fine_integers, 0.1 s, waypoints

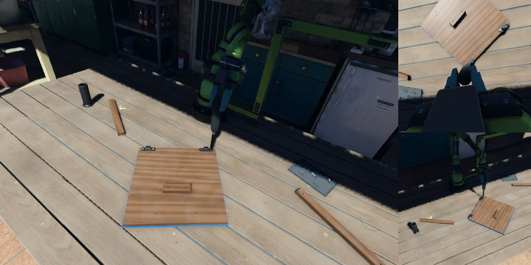R 231 153 218, 36 1 -93, 3 -100 0, 29. Camera 792 431 593, -67 -40 -62, -57 82 8
23073,15257,21773,-30819,-452,-5742,2900

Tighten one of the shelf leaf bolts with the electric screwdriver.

23073,15257,21773,-30843,-420,-5744,119
